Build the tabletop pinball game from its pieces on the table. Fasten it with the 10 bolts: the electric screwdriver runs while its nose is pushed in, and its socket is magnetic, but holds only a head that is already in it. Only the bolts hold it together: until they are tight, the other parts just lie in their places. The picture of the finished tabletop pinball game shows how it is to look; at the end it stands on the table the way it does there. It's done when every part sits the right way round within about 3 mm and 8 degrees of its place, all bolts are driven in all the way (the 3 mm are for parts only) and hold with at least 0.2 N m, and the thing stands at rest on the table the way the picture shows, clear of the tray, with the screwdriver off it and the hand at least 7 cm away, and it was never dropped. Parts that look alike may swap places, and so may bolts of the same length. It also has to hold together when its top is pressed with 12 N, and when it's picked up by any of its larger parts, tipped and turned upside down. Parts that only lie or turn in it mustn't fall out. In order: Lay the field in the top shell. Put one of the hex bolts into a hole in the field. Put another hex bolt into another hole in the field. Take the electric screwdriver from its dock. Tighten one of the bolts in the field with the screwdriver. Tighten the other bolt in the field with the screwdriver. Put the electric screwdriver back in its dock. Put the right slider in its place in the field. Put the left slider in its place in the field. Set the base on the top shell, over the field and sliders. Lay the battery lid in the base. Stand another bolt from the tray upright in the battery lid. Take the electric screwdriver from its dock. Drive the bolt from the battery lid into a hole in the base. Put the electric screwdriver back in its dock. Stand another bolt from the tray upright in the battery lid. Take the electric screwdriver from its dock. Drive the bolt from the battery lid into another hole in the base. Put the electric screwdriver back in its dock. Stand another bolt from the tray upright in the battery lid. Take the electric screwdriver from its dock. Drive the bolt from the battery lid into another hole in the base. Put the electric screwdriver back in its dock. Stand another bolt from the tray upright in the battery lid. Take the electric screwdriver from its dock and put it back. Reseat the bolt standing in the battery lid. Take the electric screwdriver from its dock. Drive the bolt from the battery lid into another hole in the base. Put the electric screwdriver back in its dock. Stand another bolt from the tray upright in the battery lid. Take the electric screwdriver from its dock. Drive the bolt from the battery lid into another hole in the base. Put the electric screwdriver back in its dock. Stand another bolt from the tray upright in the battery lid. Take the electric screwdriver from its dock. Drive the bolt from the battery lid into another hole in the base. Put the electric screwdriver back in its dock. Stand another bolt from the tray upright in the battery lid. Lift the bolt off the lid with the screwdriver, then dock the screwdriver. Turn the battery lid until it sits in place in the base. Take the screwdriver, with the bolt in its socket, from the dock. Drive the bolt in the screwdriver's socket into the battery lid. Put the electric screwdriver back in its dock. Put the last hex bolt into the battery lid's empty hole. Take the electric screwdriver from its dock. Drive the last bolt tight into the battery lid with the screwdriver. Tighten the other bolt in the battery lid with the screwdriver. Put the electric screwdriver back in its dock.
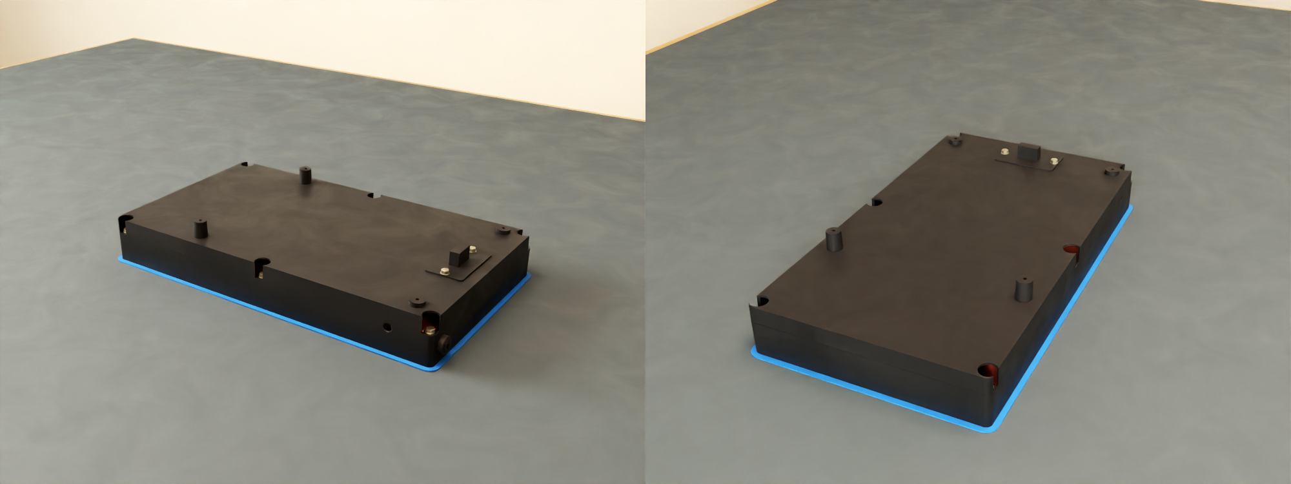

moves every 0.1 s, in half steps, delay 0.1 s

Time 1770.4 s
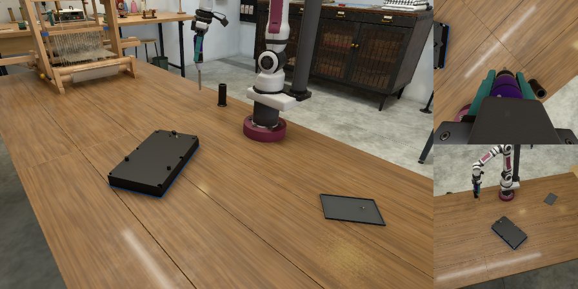C532 R484577533480598502509500600034

R463510407496438503500
R467510407496438503500
R471510404497438501500
R472508400497440501500
R475508400497440501500
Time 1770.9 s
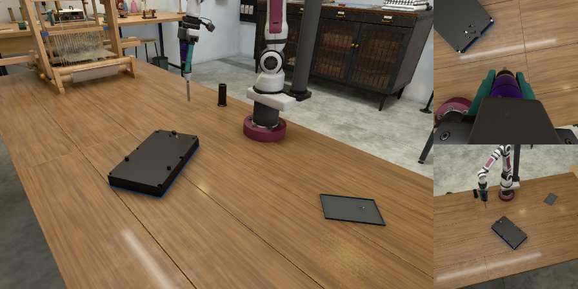C532 R474580508483598491453500588034

R479512401497438501500
R483514401496438500500
R485510398496438500500
R489508398497440501500
R497510402497444501500
